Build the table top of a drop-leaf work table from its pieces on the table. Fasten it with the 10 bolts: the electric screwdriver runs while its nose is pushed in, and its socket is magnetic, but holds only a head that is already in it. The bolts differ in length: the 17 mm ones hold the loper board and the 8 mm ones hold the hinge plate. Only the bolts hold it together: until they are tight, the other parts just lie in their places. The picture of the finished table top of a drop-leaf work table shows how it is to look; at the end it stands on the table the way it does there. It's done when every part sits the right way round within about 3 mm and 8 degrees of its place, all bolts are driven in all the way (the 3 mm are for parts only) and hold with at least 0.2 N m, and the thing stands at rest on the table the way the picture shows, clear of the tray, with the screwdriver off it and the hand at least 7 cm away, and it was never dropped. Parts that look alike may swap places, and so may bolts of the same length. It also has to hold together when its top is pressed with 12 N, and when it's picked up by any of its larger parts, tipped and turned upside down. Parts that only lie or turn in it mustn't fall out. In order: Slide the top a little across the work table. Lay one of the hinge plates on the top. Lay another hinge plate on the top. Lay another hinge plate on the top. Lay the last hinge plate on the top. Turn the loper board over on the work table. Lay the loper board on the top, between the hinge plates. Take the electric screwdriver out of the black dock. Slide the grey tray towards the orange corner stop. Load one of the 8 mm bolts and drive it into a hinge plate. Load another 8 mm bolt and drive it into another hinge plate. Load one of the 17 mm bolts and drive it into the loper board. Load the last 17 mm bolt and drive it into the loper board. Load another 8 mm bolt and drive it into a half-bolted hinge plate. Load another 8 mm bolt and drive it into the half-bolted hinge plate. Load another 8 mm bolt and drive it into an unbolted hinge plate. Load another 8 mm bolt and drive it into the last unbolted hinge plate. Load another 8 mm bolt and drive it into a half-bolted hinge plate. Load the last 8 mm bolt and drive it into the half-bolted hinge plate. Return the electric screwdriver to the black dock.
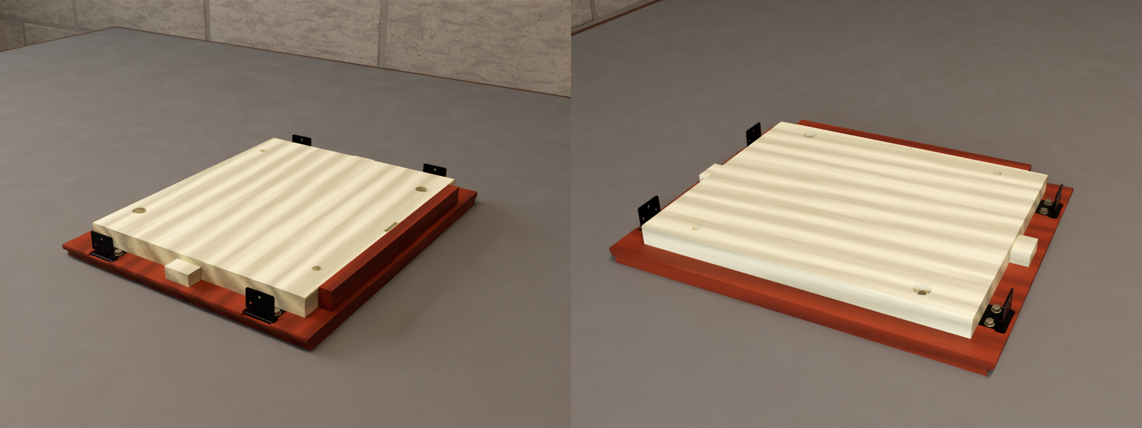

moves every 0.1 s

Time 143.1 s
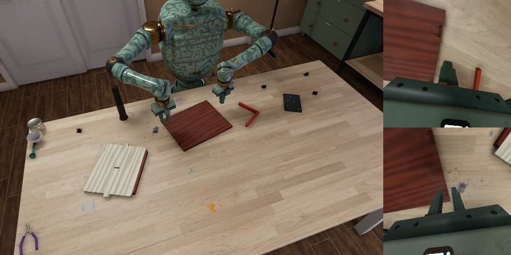C548 R466738471500600502415501447008e405682514 L541744513500600500585500553000e598669552

R508523471499500500500 L501506486
R506518478 L500505490
R503511486 L500502494
R502504494
hold
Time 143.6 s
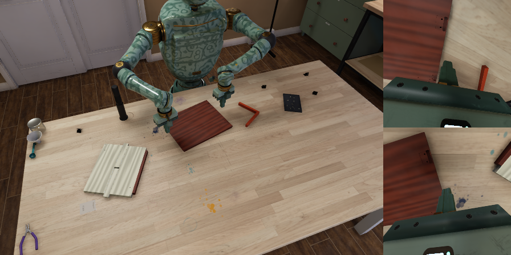C548 R468745463500600501415501448000e413685510 L541745509500600499585501553000e596671551

hold
hold
hold
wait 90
Re499492498
Re499486497
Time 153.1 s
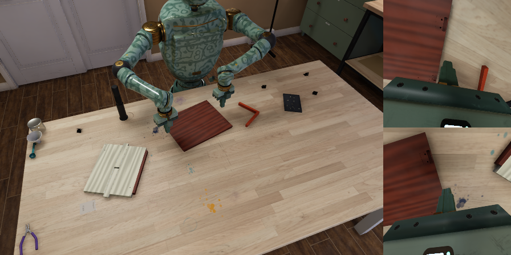C548 R468745463500600501415500447000e413684510 L541746509500600499585501553000e596671551

Re500484498
Re501486499
hold
hold
hold
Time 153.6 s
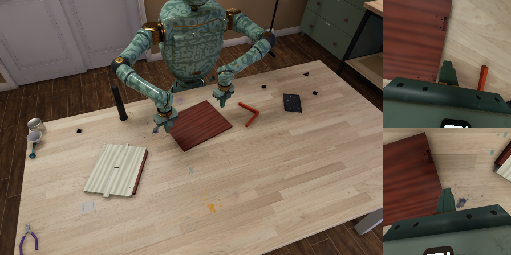C548 R468745463500600501415500448000e413679510 L541746509500600499585501553000e596671551

hold
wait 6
R500500500 L500501500
R500503500 L500503500
R500507500 L499507501
R500513501 L499513501
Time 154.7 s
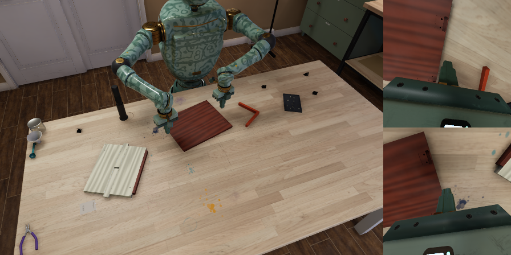C548 R468748462500600501415500448000e414680509 L541748509500600499585501553000e596672550

R500516501 L499516500499500500500
R501514501 L499515500
R501512501 L500513500
R500510501499501500500 L500511500
R500509501 L499509500
